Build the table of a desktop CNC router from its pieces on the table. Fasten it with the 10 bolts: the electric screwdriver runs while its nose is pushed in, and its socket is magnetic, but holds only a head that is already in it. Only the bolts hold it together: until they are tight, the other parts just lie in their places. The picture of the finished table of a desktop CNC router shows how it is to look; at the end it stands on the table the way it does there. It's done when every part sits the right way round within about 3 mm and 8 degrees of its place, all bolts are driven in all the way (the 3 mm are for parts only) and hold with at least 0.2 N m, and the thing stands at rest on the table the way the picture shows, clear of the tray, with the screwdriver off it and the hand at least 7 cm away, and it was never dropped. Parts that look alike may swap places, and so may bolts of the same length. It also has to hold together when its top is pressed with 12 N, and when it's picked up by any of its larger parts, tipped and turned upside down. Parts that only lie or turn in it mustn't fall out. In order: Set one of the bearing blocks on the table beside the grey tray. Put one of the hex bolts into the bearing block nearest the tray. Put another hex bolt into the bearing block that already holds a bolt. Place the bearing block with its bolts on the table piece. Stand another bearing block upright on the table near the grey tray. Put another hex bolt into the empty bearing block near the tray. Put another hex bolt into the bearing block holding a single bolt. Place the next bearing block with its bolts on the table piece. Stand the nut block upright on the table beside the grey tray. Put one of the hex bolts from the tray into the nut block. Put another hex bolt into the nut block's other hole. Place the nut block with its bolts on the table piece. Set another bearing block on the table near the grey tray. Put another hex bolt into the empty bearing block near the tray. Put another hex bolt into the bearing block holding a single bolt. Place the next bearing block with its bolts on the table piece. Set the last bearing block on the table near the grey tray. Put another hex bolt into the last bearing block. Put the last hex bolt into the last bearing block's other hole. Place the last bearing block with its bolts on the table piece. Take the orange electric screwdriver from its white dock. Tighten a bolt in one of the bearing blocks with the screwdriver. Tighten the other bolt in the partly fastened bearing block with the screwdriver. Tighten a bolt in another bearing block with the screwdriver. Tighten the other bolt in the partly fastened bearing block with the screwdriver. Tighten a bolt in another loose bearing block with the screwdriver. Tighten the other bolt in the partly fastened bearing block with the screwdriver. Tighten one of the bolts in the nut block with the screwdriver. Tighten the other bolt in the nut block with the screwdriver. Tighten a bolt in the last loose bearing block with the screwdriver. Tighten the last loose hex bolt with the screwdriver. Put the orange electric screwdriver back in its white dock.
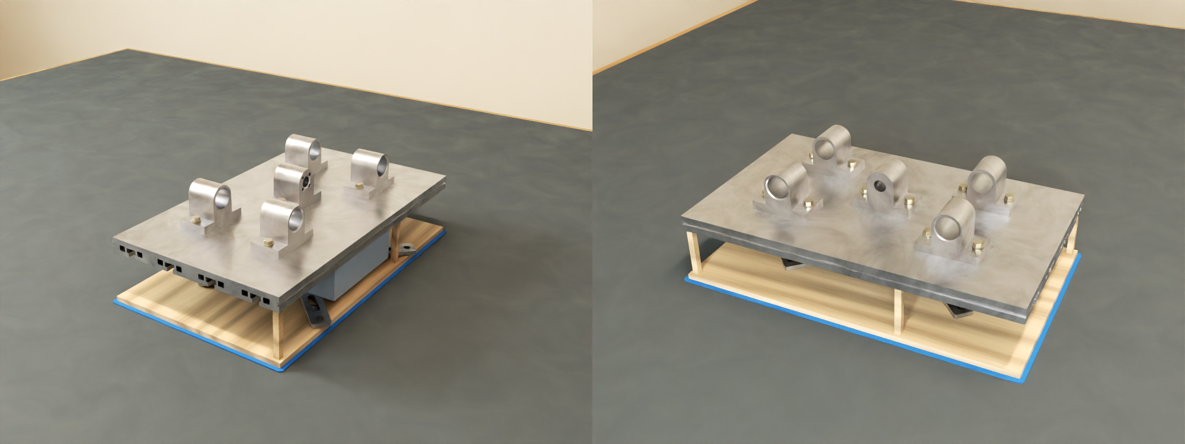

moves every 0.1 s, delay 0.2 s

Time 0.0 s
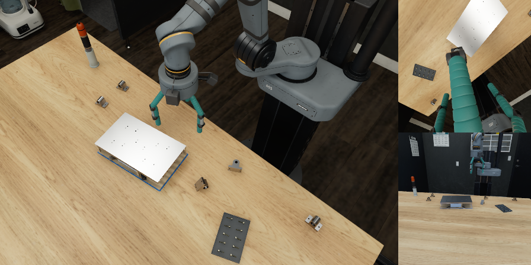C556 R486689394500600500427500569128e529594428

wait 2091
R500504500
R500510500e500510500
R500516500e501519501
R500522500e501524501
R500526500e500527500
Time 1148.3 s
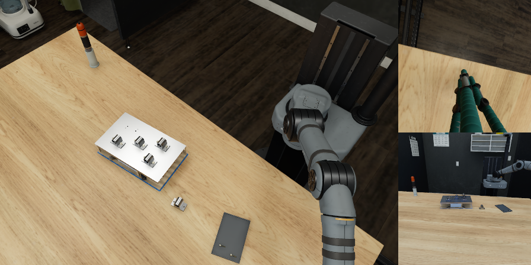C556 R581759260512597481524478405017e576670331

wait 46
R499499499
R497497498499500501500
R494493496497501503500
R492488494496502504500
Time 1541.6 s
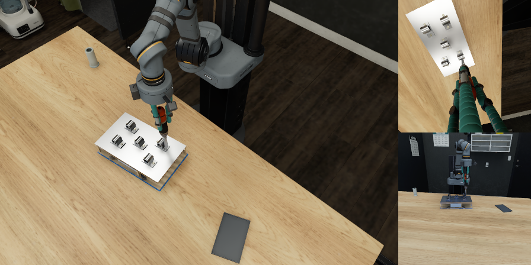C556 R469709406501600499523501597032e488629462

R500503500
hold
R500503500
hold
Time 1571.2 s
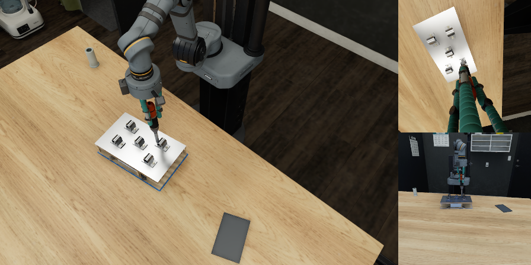C556 R460709412501600499523501597032e484628465

hold
R500504500
hold
hold
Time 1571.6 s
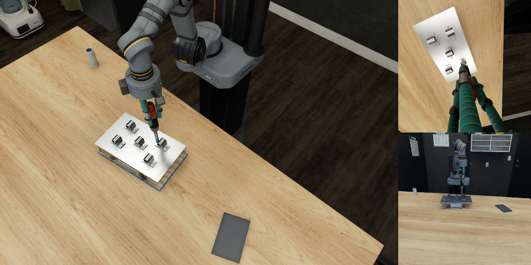C556 R460710411502600499523501597032e484628465

hold
hold
hold
R500504500
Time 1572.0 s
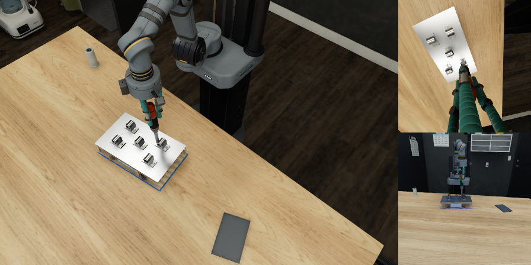C556 R460710412502600499523501597032e484628465

hold
hold
hold
hold
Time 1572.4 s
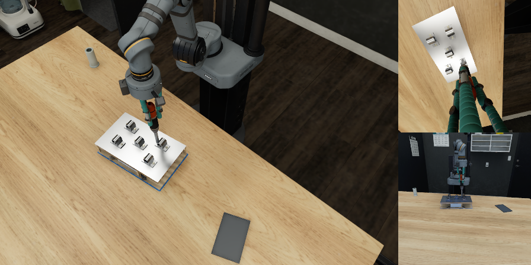C556 R460710412501600499523501597032e484628465

hold
hold
R500504499
hold
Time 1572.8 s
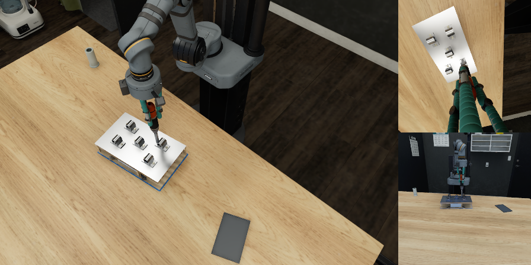C556 R460710412501600499523501597032e484628465

hold
hold
hold
R500503500
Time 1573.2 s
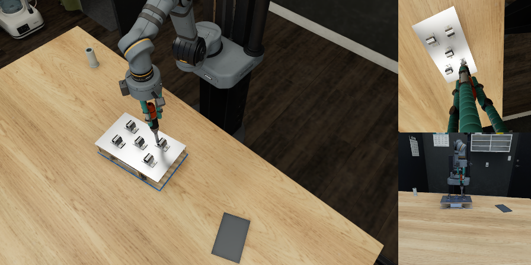C556 R460710411501600499523501597032e484628465

hold
R500503500
hold
R500504500
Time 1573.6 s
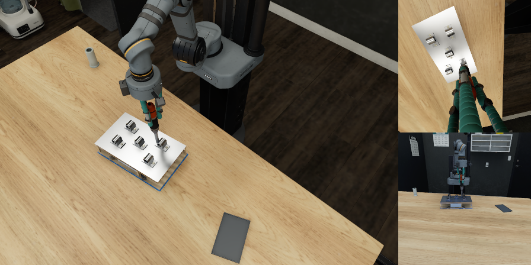C556 R460711412501600499523501597032e484628465

hold
hold
hold
hold
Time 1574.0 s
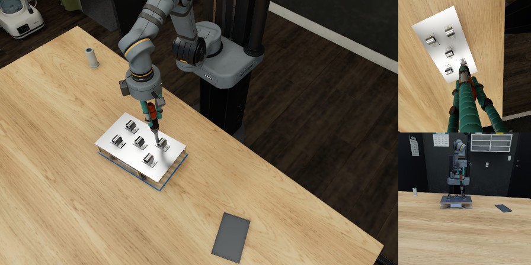C556 R460711412501600499523501597032e484628465

hold
hold
hold
hold
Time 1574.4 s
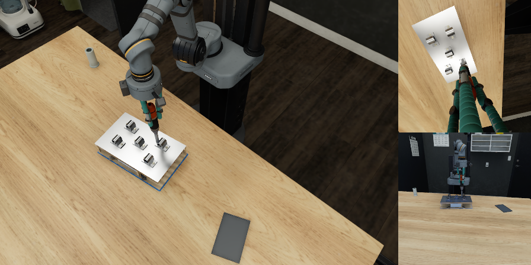C556 R460711412501600499523501597032e484628465

hold
Re504500497
hold
R501503499
hold
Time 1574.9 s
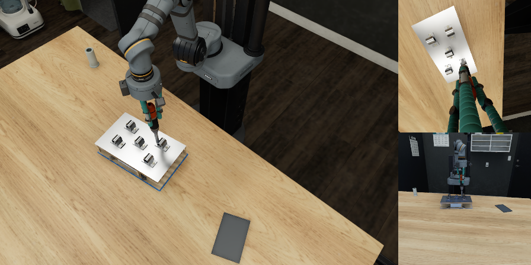C556 R460711412502600499523501597032e485628465

hold
hold
hold
hold
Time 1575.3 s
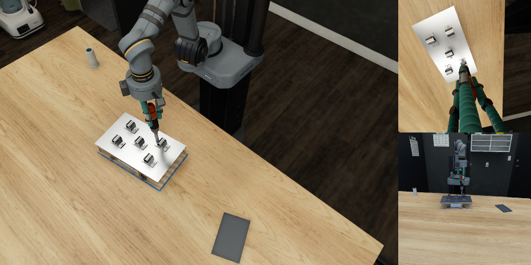C556 R460711412501600499523501597032e485628464

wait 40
R500500500
R500497500
R500495500
R500492499
R500487500
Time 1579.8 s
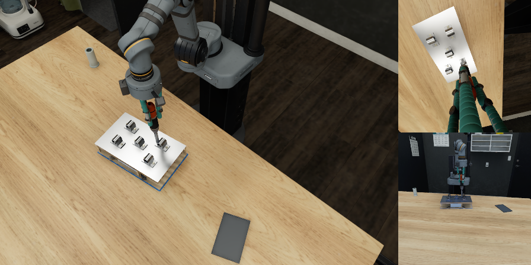C556 R460710412502600499523501597032e485628465

R500485500
R499480500
R496475500
R484481497
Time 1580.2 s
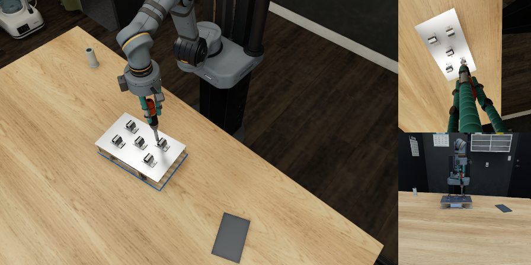C556 R460703411502600499523501597032e485628465

R471492492
R470501491
R479506494
R490504497
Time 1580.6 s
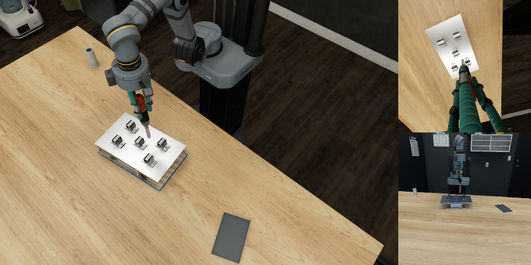C556 R450699409502600499523500597032e478630461

hold
hold
hold
hold
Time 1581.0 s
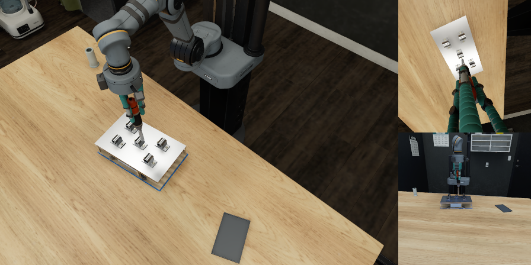C556 R447700408502600499523501597032e477631460

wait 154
R500500500
R500501499
R500503499
R500506500
R500508501
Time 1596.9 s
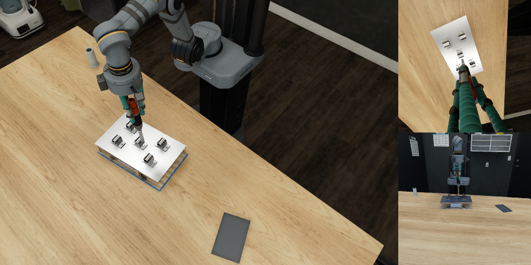C556 R447701408502600499523501597032e477631459

R500509501
R500509500
R500506500
R500504501
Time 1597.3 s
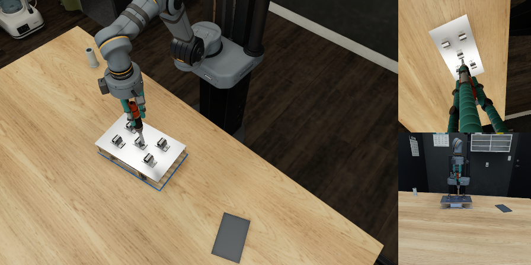C556 R447706408502600499523501597032e477631459

R500502501
R501502500
R500501500
R500501500
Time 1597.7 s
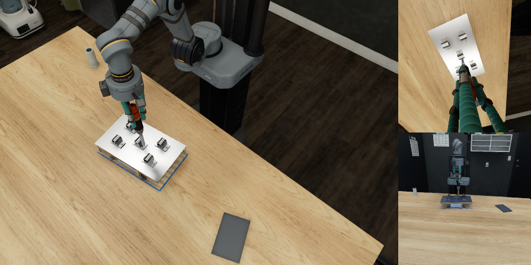C556 R447707408502600499523501597032e477631459

R500501500
R500502500
R500503500
R500503500
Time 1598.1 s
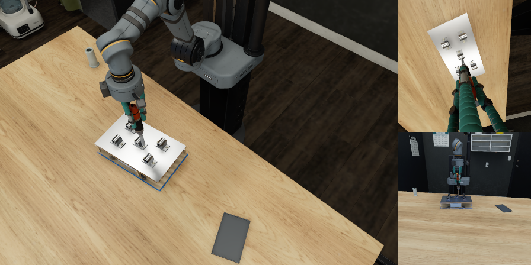C556 R447708408502600499523501597032e477631459

R500503500
hold
hold
hold
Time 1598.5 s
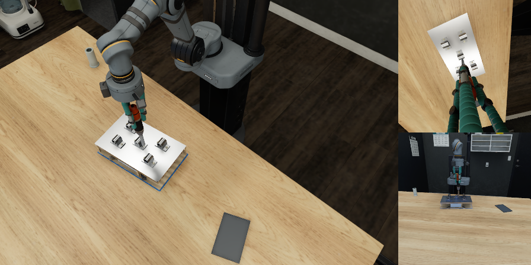C556 R447708408501600498523501597032e477631459

hold
hold
hold
hold
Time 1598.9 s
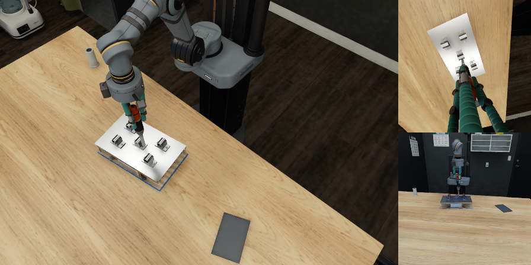C556 R447709408502600499523501597032e477631459

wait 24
R500502500
R500503500
hold
R500503499
hold
hold
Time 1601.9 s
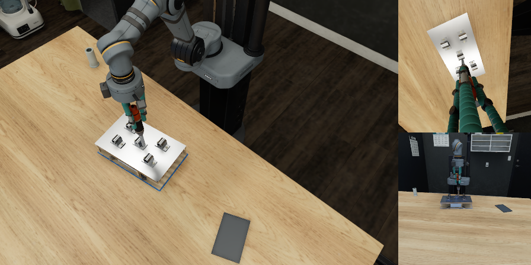C556 R447709408502600499523501597032e477631459

R500503500
hold
R500503500
hold
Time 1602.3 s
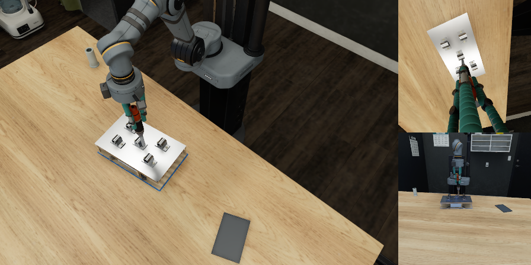C556 R447709408501600499523501597032e477631459

hold
R500504499
hold
R500503500
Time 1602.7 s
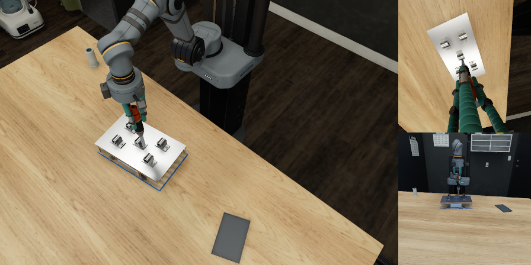C556 R447709408501600499523501597032e477631459

hold
hold
hold
R500504499
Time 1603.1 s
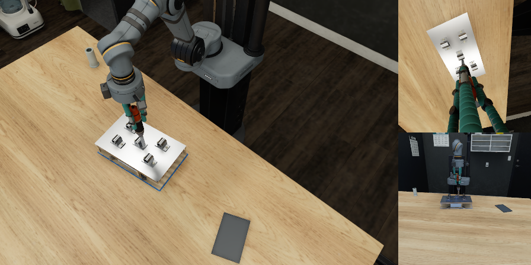C556 R447710408501600499523501597032e477631459

hold
hold
hold
hold
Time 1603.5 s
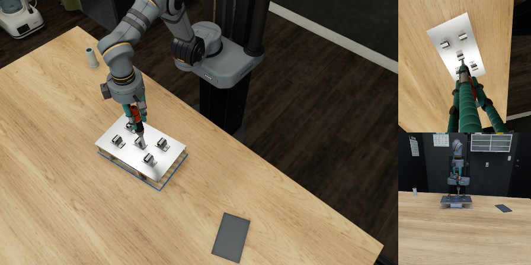C556 R447710408501600499523501597032e477631459

R500503500
R500504500
hold
hold
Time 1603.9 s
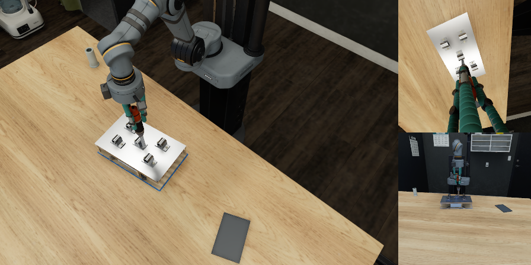C556 R447710408501600499523501597032e477631459

hold
hold
hold
R500504499
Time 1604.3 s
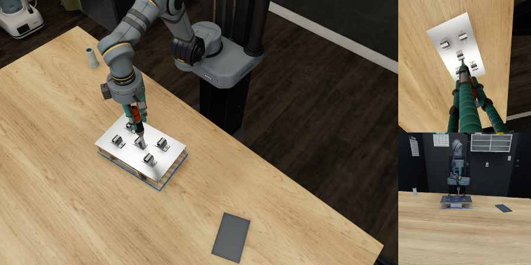C556 R447710408501600499523501597032e477631459

hold
hold
hold
R500503500
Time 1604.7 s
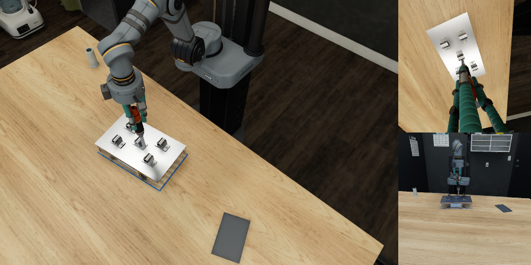C556 R447711408501600499523501597032e477631459

hold
R500504500
hold
hold
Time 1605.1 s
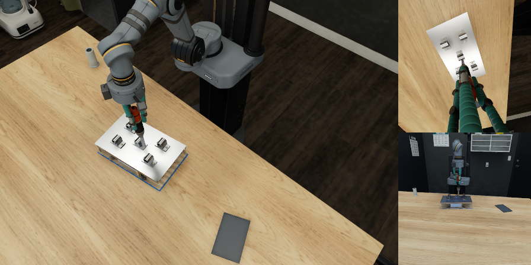C556 R447711408501600499523501597032e477631459

hold
hold
hold
R500504499
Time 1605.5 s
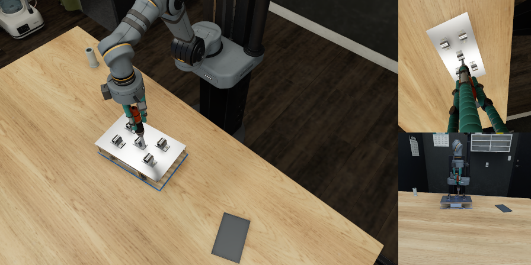C556 R447711408501600499523501597032e477631459

hold
hold
hold
hold
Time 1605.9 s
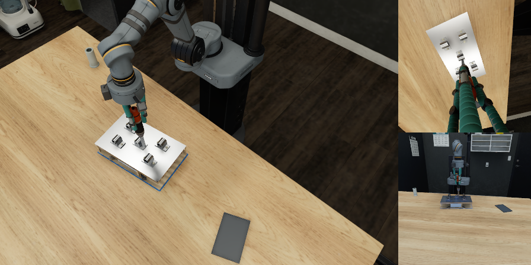C556 R447711408502600499522501597032e477631459

hold
hold
hold
hold
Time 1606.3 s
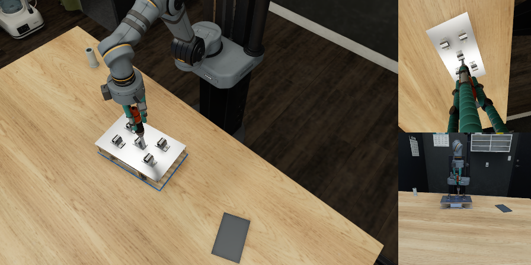C556 R447711408502600499523501597032e477631459

hold
hold
hold
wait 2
R500502500
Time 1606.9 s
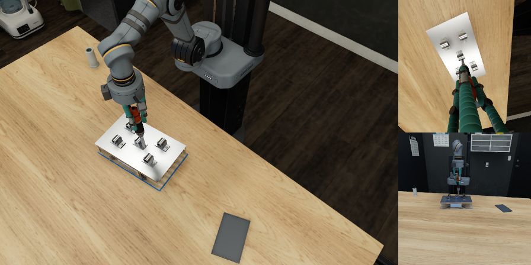C556 R447711408502600499523501597032e477631459

R500499500
R500496500
R500493500
R500490500
